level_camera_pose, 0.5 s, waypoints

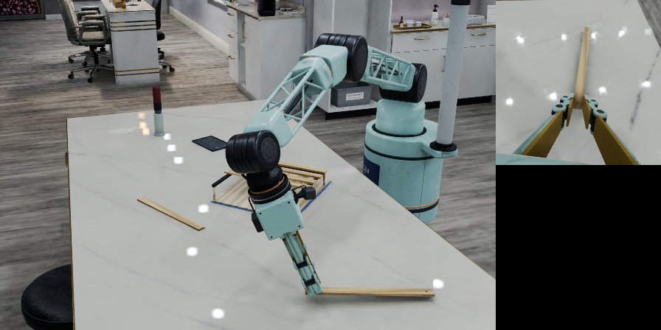R 134 734 1106, 38 92 0, 2 -1 -100, 22. Base. Camera 786, 0 38 93, 100 1 0
R533684527538592500502499400022 B500500500

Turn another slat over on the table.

R531645533482598499502500400014
